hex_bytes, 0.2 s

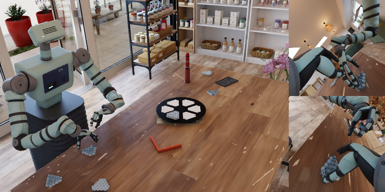R -375 972 1274, 0 100 0, 82 0 58, 81, tips 12 -10 103, 18 88 105, 3 90 105. L -334 892 1329, -40 70 -59, 38 72 59, 18, tips 12 -18 104, 13 -61 105, 5 -36 63. Base. Camera 1007, -3 48 88, 100 7 0

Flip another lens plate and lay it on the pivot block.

7FE7FE8068008008000008008008008008008008008008008107B485A82682A85AC72800800800800800800800800800800800800
